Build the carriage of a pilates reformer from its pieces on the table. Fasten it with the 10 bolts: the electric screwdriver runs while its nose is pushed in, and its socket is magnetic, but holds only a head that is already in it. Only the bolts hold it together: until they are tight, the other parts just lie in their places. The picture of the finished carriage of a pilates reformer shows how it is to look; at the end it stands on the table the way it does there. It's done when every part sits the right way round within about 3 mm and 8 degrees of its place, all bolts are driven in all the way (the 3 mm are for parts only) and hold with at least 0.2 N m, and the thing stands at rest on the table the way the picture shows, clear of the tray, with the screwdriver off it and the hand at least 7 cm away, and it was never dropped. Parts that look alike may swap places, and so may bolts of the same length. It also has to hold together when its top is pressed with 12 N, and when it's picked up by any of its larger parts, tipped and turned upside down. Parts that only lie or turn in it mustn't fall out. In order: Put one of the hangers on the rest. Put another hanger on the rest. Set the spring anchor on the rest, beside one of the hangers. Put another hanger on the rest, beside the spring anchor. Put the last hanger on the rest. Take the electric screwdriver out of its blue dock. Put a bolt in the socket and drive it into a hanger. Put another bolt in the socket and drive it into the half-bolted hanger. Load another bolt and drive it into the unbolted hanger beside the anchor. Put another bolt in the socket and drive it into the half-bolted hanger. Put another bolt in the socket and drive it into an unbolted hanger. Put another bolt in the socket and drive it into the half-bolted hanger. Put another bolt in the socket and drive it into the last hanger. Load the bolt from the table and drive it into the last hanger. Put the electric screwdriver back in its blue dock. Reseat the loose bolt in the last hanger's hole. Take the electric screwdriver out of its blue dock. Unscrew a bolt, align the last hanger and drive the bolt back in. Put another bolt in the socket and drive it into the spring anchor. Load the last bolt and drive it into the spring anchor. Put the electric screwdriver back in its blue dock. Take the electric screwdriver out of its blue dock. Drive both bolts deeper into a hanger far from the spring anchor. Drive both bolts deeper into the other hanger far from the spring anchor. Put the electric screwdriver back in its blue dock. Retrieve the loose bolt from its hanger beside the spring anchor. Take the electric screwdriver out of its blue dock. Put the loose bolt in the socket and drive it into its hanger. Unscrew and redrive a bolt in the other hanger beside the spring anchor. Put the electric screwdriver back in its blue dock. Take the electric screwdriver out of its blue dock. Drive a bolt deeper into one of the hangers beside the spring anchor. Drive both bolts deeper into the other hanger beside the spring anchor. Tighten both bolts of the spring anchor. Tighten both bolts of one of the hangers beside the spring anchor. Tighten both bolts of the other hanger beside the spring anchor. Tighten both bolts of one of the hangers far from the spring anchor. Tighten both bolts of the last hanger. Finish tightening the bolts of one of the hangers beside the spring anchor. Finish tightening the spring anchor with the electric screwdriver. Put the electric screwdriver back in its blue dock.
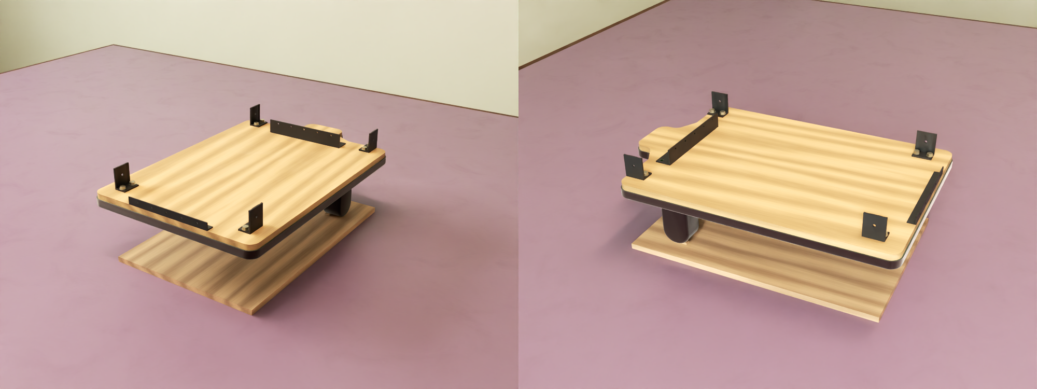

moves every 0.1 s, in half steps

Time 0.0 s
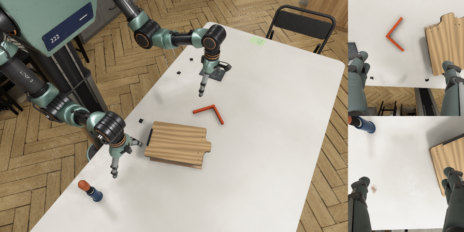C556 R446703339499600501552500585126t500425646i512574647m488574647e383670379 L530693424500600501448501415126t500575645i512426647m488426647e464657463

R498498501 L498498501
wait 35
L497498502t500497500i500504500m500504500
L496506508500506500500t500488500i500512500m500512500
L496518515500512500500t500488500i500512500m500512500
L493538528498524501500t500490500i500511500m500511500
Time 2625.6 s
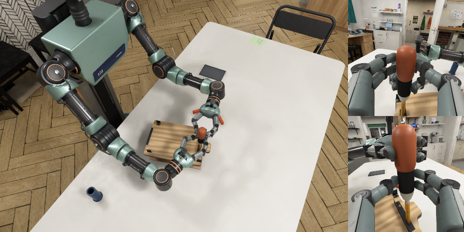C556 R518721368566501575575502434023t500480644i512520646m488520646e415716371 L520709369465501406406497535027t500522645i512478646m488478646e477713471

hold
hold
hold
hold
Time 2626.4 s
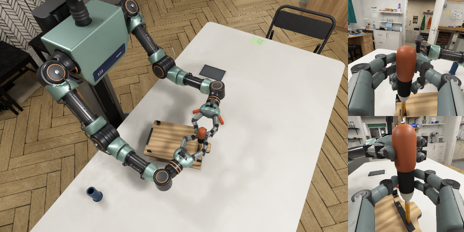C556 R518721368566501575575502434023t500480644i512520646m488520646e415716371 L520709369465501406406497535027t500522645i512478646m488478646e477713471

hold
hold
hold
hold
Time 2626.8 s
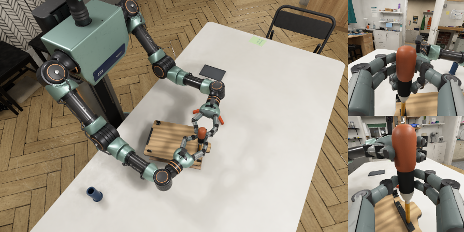C556 R518721368566501575575502434023t500480644i512520646m488520646e415716371 L520709369465501406406497535027t500522645i512478646m488478646e477713471

hold
Ri500474489
hold
hold
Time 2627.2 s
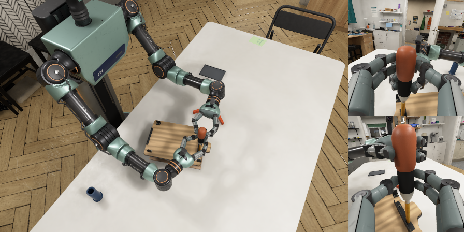C556 R518721368566501575575502434023t500480644i512520646m488520646e415716371 L520709369465501406406497535027t500522645i512478646m488478646e477713471

hold
hold
hold
hold
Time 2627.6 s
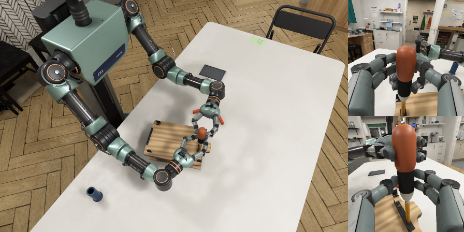C556 R518721368566501575575502434023t500480644i512520646m488520646e415716371 L520709369465502406406497535027t500522645i512478646m488478646e476713471

hold
hold
hold
hold
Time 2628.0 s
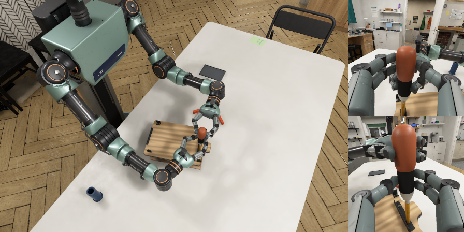C556 R518721368566501575575502434023t500480644i512520646m488520646e415716371 L520709369465502406406497535027t500522645i512478646m488478646e476713471

hold
hold
Rm500473489
hold
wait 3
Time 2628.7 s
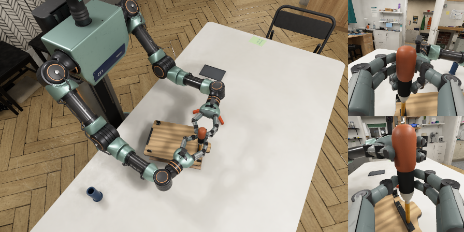C556 R518721368566501575575502434023t500480644i512520646m488520646e415716371 L520709369465501406406497535027t500522645i512478646m488478646e477713471

Rt500530484
hold
hold
hold
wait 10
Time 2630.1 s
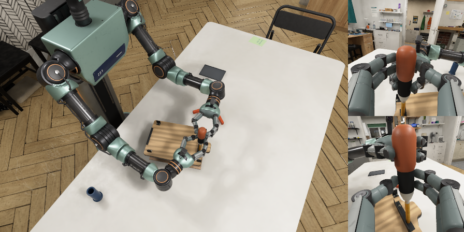C556 R518721368566501575575502434023t500480644i512520646m488520646e415716371 L520709369465502406406497535027t500522645i512478646m488478646e477713471

R497500502 L500502503
R497506502 L500506503
R497508502 L500508503
R497510502 L500510503
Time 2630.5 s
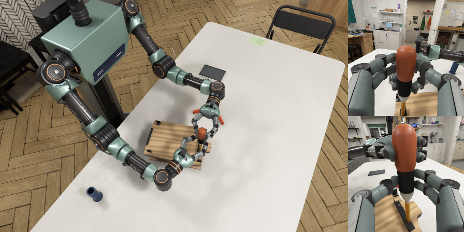C556 R518722368567501575575501433023t500480644i512520646m488520646e415716371 L520710369465501406406497535027t500522645i512478646m488478646e477713471

Ri500474488 L500508503
R498506501
hold
hold
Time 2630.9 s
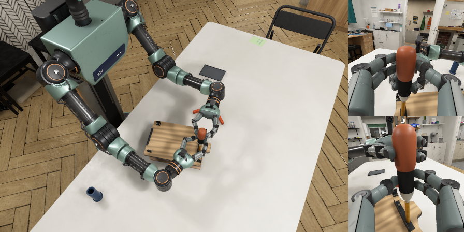C556 R518723368566501575575501434023t500480644i512520646m488520646e416715371 L520710369465501406406497535027t500522645i512478646m488478646e477713471

L498502501
R497500502
R497496502 L498496501
R498492501 L498492501
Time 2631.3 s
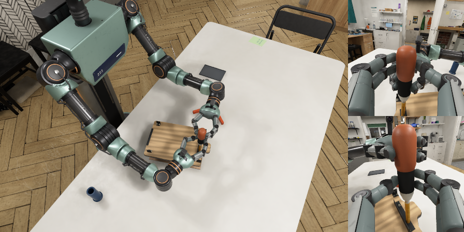C556 R518723368566501575575502434023t500480644i512520646m488520646e415715371 L520710369465501406406497535027t500522645i512478646m488478646e477713471

R498490501 L498492501
R497490502 L498492501
L498492504i500527488
Rm500473488
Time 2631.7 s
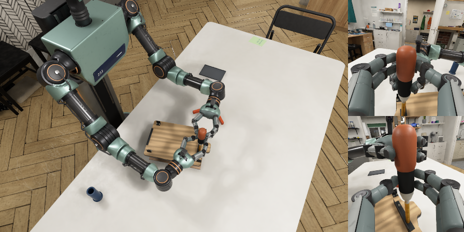C556 R518722367566501575575502434023t500480644i512520646m488520646e415716371 L520710369465502406406497535027t500522645i512478646m488478646e477713471

hold
hold
hold
R498498501 L498498501
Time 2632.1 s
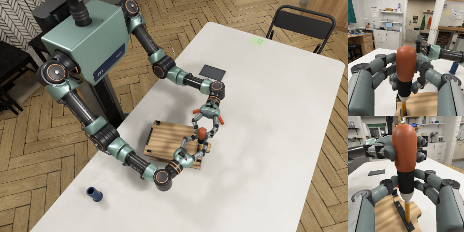C556 R518722368566501575575502434023t500480644i512520646m488520646e415716371 L520709369465502406406497535027t500522645i512478646m488478646e477713471

R498502501 L497502502
R497504502 L498506504
R497508502 L498510504
R498510501 L500512503
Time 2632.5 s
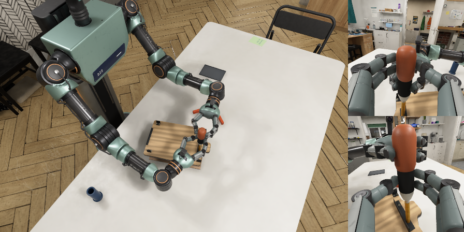C556 R518723368566501575575501434023t500480644i512520646m488520646e415715371 L520710369465501406406497535027t500522645i512478646m488478646e477713471

R500506500 L500508503
R500500500 L500502503
R500494500 L500496503
R499492498 L500494503
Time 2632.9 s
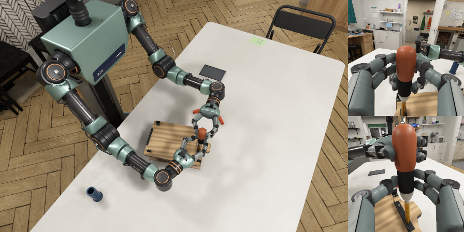C556 R518722368566501575575502434023t500480644i512520646m488520646e416715371 L520710369465501406406497535027t500522645i512478646m488478646e477713471

R497492500 L497494502
R498492501 L497496502
L498496504
R498494501 L498496504
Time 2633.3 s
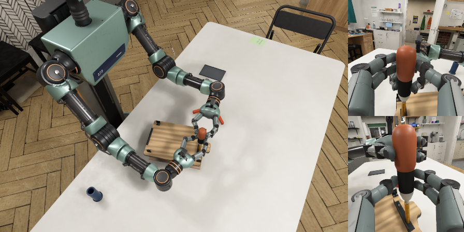C556 R518722368566501575575502434023t500480644i512520646m488520646e415716371 L520710369465502406406497535027t500522645i512478646m488478646e477713471

hold
hold
hold
R498498501 L498500504
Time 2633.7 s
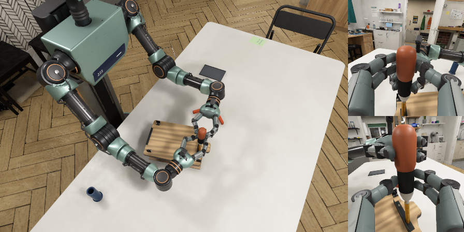C556 R518722368566501575575502434023t500480644i512520646m488520646e415715371 L520709369465501406406497535027t500522645i512478646m488478646e477713471

R498500501 L498504504
R498504501 L500506503
R498508501 L500510503
hold
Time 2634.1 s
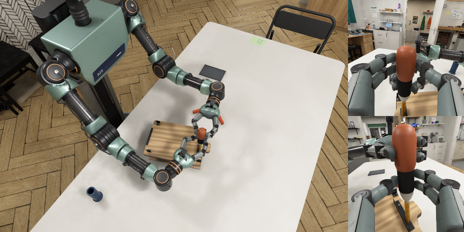C556 R518723368566501575575502434023t500480644i512520646m488520646e416715371 L520710369465501406406497535027t500522645i512478646m488478646e477713471

Rt500530485
R498498501 L500500500
R498494501 L500496500
R497492500 L498494501
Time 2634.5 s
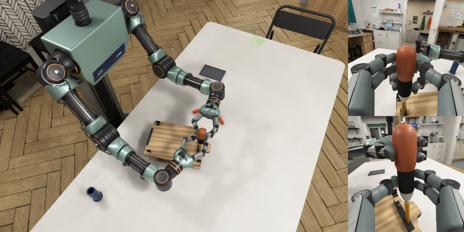C556 R518722368566501575575502434023t500480644i512520646m488520646e416715371 L520710369465501406406497535027t500522645i512478646m488478646e477713471

L500494503
R497494502 L500494503
hold
hold
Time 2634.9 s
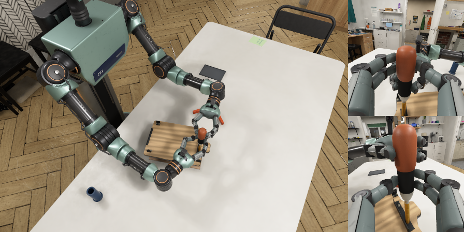C556 R518722368566501575575502434023t500480644i512520646m488520646e415716371 L520710369465502406407497535027t500522645i512478646m488478646e477713471

hold
hold
hold
R496498501 L500498503
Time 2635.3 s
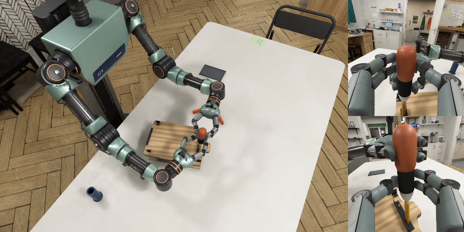C556 R518722368566501575575502434023t500480644i512520646m488520646e415716371 L520710369465502406406497535027t500522645i512478646m488478646e477713471

R497502500 L498502504
R498506501 L498506504
R498510501 L500510503
Ri500474488
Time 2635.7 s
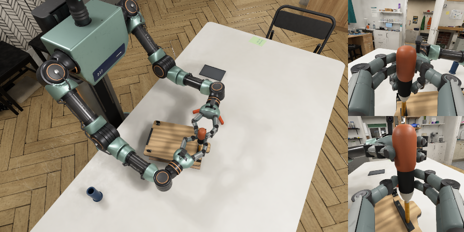C556 R518723368566501575575501434023t500480644i512520646m488520646e416715371 L520711369465501406406497535027t500522645i512478646m488478646e477713471

hold
R498498501 L500500503
R497494502 L500494503
R496492501 L500492503i500527489
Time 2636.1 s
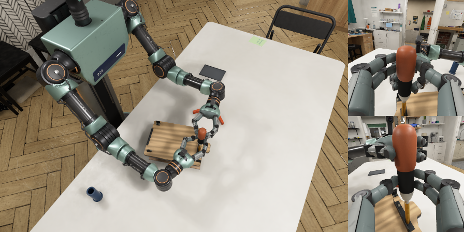C556 R518722368566501575575502434023t500480644i512520646m488520646e416715371 L520710369465501406406497535027t500522645i512478646m488478646e477713471

R496492501 L498494501
R496492501
L498494504
hold
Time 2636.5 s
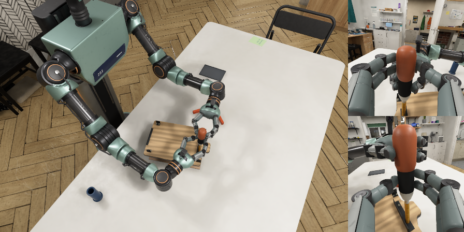C556 R518722368566501575575502434023t500480644i512520646m488520646e415716371 L520710369465502406407497535027t500522645i512478646m488478646e477713471

hold
hold
Rt500525489i500478491m500478492
R498494501500494500500t500510497i500491498m500491498 L498496504500494500500
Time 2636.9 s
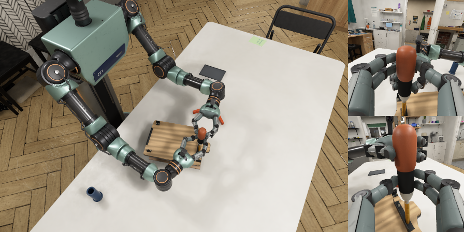C556 R518722368566501575575502434023t500480644i512520646m488520646e415716371 L520710369465502406406497535027t500522645i512478646m488478646e477713471

R500494500500488500500t500499500i500501500m500501500 L498494504500488500500
R498492501499488498500t500498500i500502500m500502500 L498494504499490498500
Rt500497500i500503500m500503500 L497494502
Rt500497500i500504500m500504500 L497494502
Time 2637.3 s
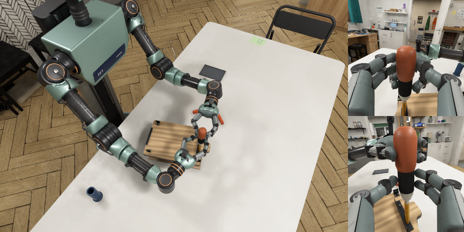C556 R518721367561501579579501439029t500477645i512523646m488523647e419711369 L520710369470502405405497530027t500522645i512478646m488478646e473716472

R498494501t500493500i500507500m500508500 L497492502
hold
R500494503t500495500 L498492501
L498490501
